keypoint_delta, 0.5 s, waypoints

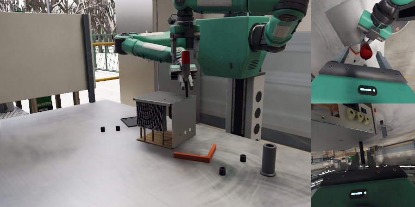R 123 205 1124, 8 50 -86, 100 0 9, 24. L 116 85 1130, 0 100 1, 93 0 38, 86. Camera 438, -1 24 97, 100 3 0

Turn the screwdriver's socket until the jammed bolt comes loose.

R500500500523500503475500498 L500500500
